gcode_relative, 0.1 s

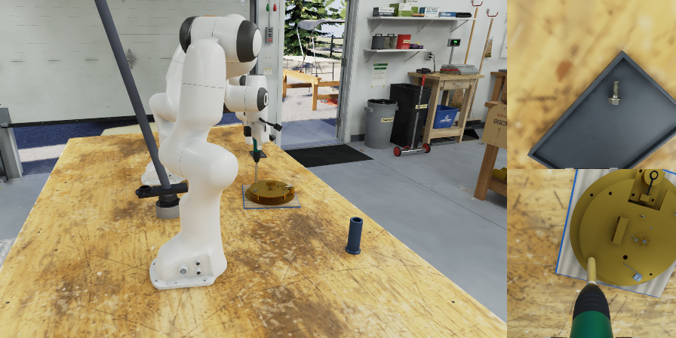R 382 86 210, 3 0 -100, 0 -100 0, 30. L 547 546 46, 0 0 -100, -81 -59 0, 3. Camera -75 -1236 654, 29 88 -37, 95 -32 0

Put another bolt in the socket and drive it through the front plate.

T1 G91 G1 X0.0 Y0.0 Z0.0 A0.0 B0.0 C0.0 S0.9
T2 G91 G1 X0.0 Y0.0 Z0.0 A0.0 B0.0 C0.0 S0.0
